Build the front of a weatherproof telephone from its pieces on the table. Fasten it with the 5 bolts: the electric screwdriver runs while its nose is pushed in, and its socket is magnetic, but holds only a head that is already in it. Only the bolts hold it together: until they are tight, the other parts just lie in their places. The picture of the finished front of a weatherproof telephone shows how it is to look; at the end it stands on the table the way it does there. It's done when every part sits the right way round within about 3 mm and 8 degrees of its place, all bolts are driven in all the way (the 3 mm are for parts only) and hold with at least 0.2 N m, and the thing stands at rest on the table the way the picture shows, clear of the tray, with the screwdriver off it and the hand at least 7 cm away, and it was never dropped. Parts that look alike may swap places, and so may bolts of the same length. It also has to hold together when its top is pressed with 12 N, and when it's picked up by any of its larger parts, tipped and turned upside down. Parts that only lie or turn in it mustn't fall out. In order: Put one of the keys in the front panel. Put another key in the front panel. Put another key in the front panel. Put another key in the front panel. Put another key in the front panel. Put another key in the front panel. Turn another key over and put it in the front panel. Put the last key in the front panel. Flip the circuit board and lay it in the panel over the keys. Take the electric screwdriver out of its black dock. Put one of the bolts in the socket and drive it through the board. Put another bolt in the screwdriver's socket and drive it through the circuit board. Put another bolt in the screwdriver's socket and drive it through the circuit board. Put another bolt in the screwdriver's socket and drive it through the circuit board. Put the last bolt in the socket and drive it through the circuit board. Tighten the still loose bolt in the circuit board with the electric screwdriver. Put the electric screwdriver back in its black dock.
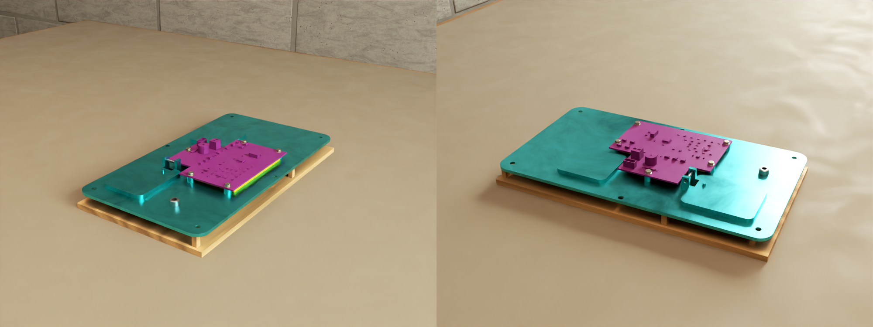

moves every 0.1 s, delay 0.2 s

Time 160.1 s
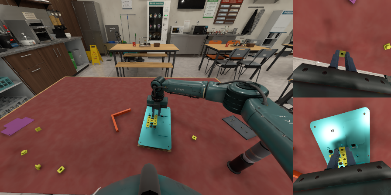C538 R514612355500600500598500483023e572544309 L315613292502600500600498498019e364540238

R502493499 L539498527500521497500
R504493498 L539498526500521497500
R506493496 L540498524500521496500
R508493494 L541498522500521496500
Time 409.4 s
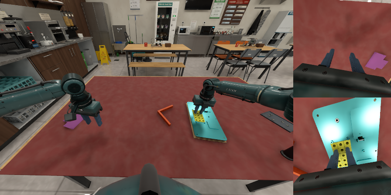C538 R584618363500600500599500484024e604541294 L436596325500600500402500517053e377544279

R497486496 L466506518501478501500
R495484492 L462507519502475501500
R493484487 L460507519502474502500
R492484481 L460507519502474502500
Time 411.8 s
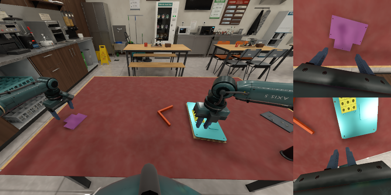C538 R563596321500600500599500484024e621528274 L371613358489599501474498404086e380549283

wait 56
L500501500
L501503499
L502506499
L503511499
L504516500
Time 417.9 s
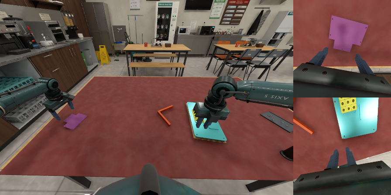C538 R563596321500600500599500484024e621528274 L371614358489599501474498404086e380549283

L504517499500500501500
L502515499
L501513500
L499511500
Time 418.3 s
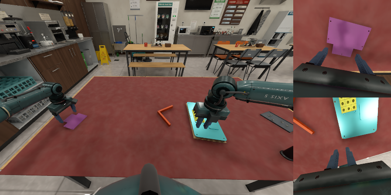C538 R563596321500600500599500484024e621528274 L373621358488599501474498404086e380551283

L499507500
L499504500
hold
hold
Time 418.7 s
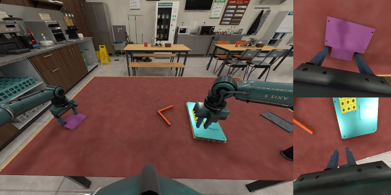C538 R563596321500600500599500484024e621528274 L373625358488599501474498404086e381553283

L500500500500500500492
hold
L500500500499500500492
L500500500499500500492
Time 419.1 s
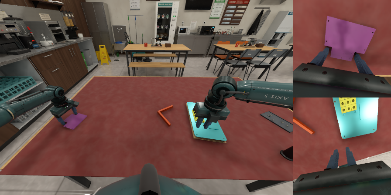C538 R563596321500600500599500484024e621528274 L372625358488599501474498404078e381554283

L500499500500500500492
L500499500501500500492
L500500500500500500492
hold
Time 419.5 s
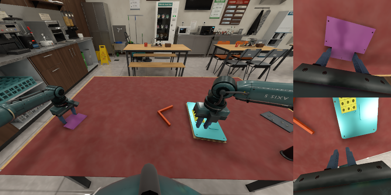C538 R563596321500600500599500484024e621528274 L372625358488599501474498404065e381554283

L500500500500500500492
L500500500
hold
hold
hold
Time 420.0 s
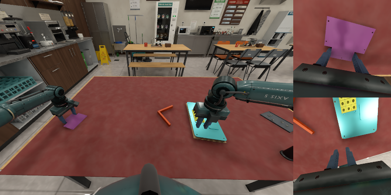C538 R563596321500600500599500484024e621528274 L373625358488599500474497404065e382554284

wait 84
R500500500500500500540
R497500500500498501540 L500497500
R493499499500496503540 L500494500
R487498498499493506540 L501489500
R482496499498490509540 L502485499500500499500
R475495499498486512540 L507481498501501497500
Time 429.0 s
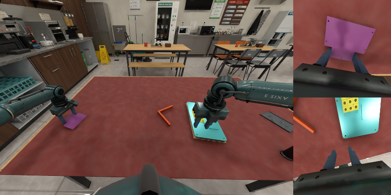C538 R562596320498600500599502487042e621528274 L373624358488599500474497404065e381553283

R470496497498483514540 L515478497501502494500
R467496496499483516540 L524478495502502490500
R465497496499483517532 L532479494503503486500
R465498495500483518500e496507507 L540481491503505482500e490494486
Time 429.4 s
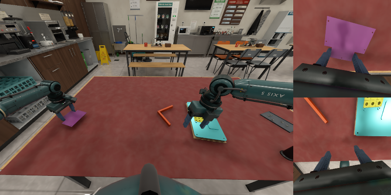C538 R551594320482598495598518507078e620530276 L376616357493600502472500404065e379550281

R465498494501484520500 L548484489504506479500
R466498494501485521500 L552485488504506478500
R467497494502487521500 L552486489504506477500
R467497495503489522500 L552488489504506477500
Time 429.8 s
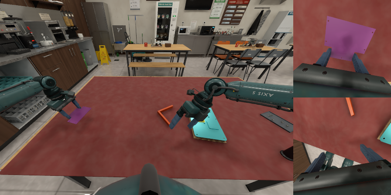C538 R535593317458590487584544531110e618533279 L394607353519598507467513406065e374548274

R467496495504490523500 L553490488505506477500
R469495496505492523500 L552492488505506477500
R470495497506494524500 L552492488505506477500e498505493
R471495500506496524500 L551492488504506477500
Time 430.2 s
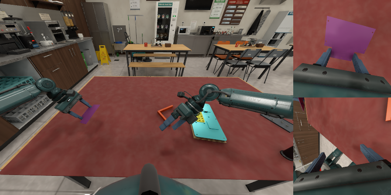C538 R520592315434572480558566547110e617542281 L417601348551586510466530411065e372550269

R473493502507499524500 L552492487504506477500
R476492503508501523500 L551492487505506478500
R478491505508504523500 L549491486505506478500
R479490507508507522500 L549491485505506477500e506518503
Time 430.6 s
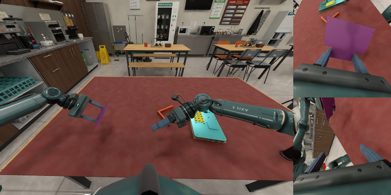C538 R507590315413546481528577557110e615554281 L440598342578563509472547416065e371554266

R482491508508508520500 L549490486505505477500
R484492507507508517500 L548488486504505479500
R485494507505508514500 L545486487504506480500e517536504
R486495505503506509500 L538487489504505482500e520540501
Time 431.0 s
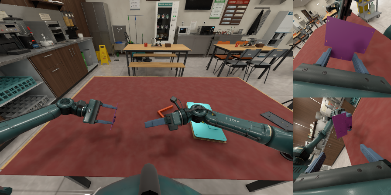C538 R498585317402517492508575566110e613568278 L462594336595532505483561423065e374562267

R489497503502504505500 L530490490503504486500e520536498
R492498500501502503500 L521492492502503490500
R494500499 L513495495501501493500e511517499
L507498498
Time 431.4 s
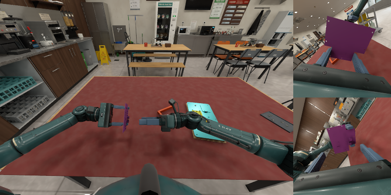C538 R492583320400502502503572570110e609578276 L479588330600506499495568427065e382578268

R499500500 L502500500500500499500
L500500500
L500500500
hold
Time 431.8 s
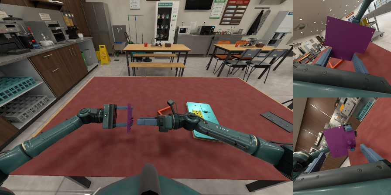C538 R490583320400501503502572570110e607578276 L483586329600499498499569428065e385583268

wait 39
R497500500
R493500501
R488500501
R483500501499499501500
R483499501
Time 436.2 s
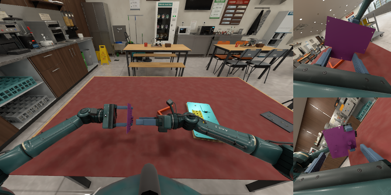C538 R488583320400501503502572570110e606579278 L483586329600499498499569428065e385583268

R486499501
R490499501
R493500500
R496500500
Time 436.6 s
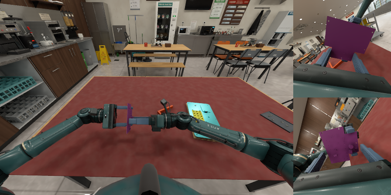C538 R482583320400500502501572569110e602580281 L483586329600499498499569428065e385583268

hold
hold
R500500500500500500492
hold
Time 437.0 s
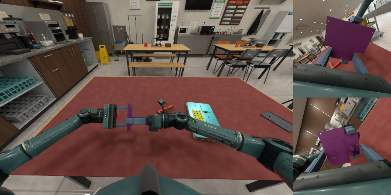C538 R480583320400500502501572569110e600580282 L483586329600499498499569428065e385583268

R500500500500500500492
hold
hold
R500500500500500500492
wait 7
L500500500500500500517
hold
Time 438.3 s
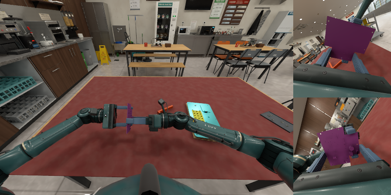C538 R480583320400500502501572569103e600580282 L483586329600499498499569428065e385583268

hold
hold
hold
hold
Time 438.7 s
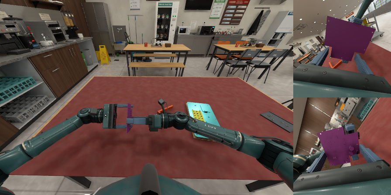C538 R480583320400500502501572569103e600580282 L483586329600499498499569428082e385583268

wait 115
R501500500 L499500500
R504500500 L498500500
R508500500 L496500500e502504497
R513501501500501499500 L494500500
R520502502499501497500 L492500500500500501500
R527504504497502495500 L489500501500500503500
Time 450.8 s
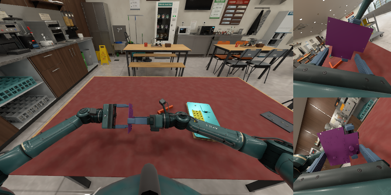C538 R482583320400500502502572569103e603580280 L481587329600499498499569428082e385584267

R533506508495504491500e525473492 L488502500500500505500
R539509514493506487500 L487503499501500509500
R542511517492508484500 L485503498501501513500
R545513518490509481500 L485504498500500517500
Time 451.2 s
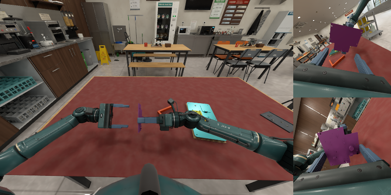C538 R495585323401511507513575564103e613569277 L476587329600506498495569428082e382580266

R547514518489510480500 L485505498500500519500
R548514517490510479500 L484506498500500520500
R548514518490510479500 L483506498501500522500
R549514519489510479500e504467498 L483506498501500522500
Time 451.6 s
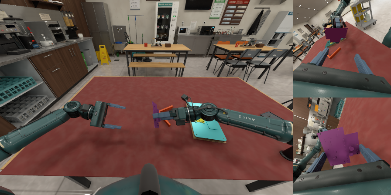C538 R513590330408537516539577551103e620555274 L471589328596528498479566428082e377572266

R550515520488510479500 L483506498500500521500e495483504
R550515520489510479500e499478504 L482506498500500521500
R550515519489510479500 L482506497500500522500e498490506
R550512518489510478500e494482509 L482503498501500522500
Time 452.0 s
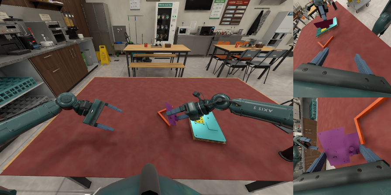C538 R538598340431569520572564527103e623539273 L462593327579561498456555429082e374561268

R549514516489510478500 L482505497500501521500e502494509
R548512516490510479500e489485515 L482503498500501521500
R548515515489510479500 L482505498500500522500
R547514515490509480500 L480503498501500522500
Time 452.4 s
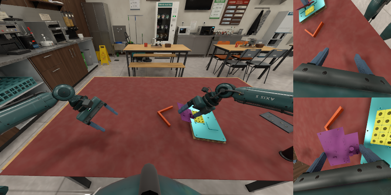C538 R558603346456588517590543508103e621535276 L455595326559581498442541429082e374558270

R542515513491508482500 L480504497501500521500
R533515510492507485500 L481503497500500520500
R524516507494505489500 L483502497500500519500
R515515505496503493500 L486501498500500516500
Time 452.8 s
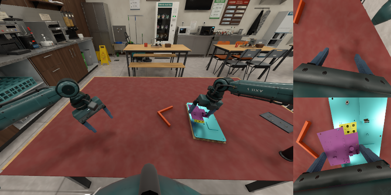C538 R579609353486599507598514489103e615532283 L446597325529596499432520430082e376556275

R509511503498502496500 L489500498500500512500
R504508501 L493500499500500508500e502495506
R500505500e497500502 L496501500500501505500
L498500500
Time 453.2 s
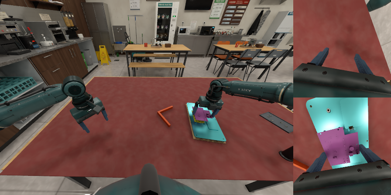C538 R588615355499600500598501483103e610534288 L439598324505600499429503430082e378555279

L499499500500500501500
R500500500
hold
hold
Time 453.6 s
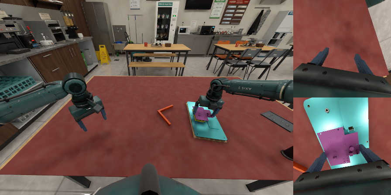C538 R588614355499600500598501483103e610531289 L438595324500600499429499430082e379552280

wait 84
R500501500
R500503500500500499500
R499505500
R499505500
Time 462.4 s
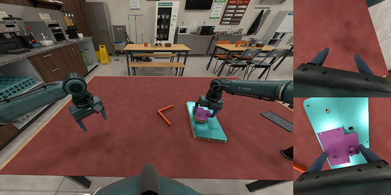C538 R588614355499600500598501483103e609531289 L438595324500600499429499430082e379552280

R500505500500500499500
R500505501
R499505501
R499504500
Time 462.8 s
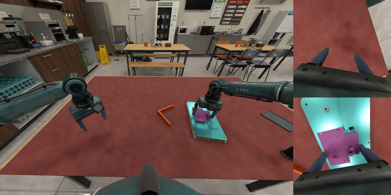C538 R588617355500600500599500483103e609532289 L438595324500600499429499430082e379552280

R500504500
R500503500
R500503500
hold
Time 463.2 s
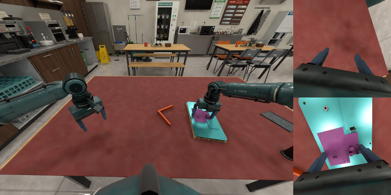C538 R587618355501600500598499483103e608533290 L438595324500600499429499430082e379552280

hold
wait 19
R501502499
hold
hold
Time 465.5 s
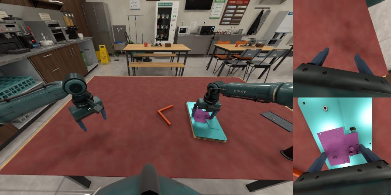C538 R587618355501600500598499483103e608533290 L438595324500600499429499430082e379552280

R501502499
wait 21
R502502499
hold
hold
hold
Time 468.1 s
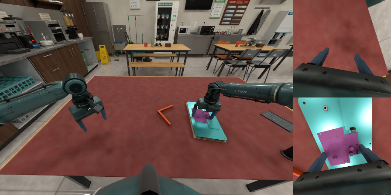C538 R588619355501600500599499483103e608533290 L438595324500600499429499430082e379552280

hold
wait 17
R500501500499500500514
hold
hold
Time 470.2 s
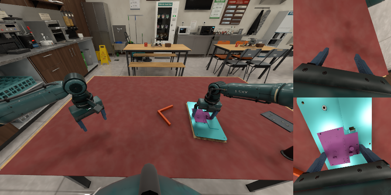C538 R588619355500600500599500483104e609533290 L438595324500600499429499430082e379552280

R500499500
hold
hold
hold
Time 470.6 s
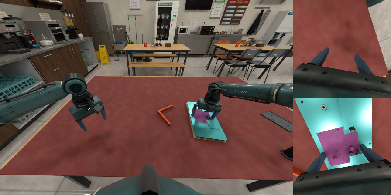C538 R588619355500600499599500483110e608534290 L438595324500600499429499430082e379552280

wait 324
R500499500
R500497500
R500493500
R500488500
R500483500
R499478500
